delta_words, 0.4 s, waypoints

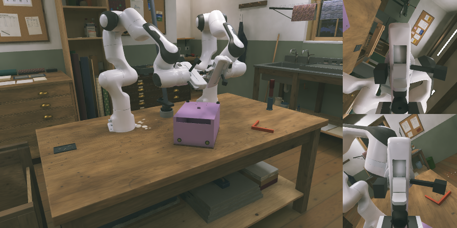R 162 222 1341, 86 0 51, 44 50 -75, 18. L 185 222 1355, -86 0 -52, 26 -87 -42, 20. Camera 592, -1 32 95, 100 3 0

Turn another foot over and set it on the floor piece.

R right 0 close 4 L right 0 tipaway 0 open 16
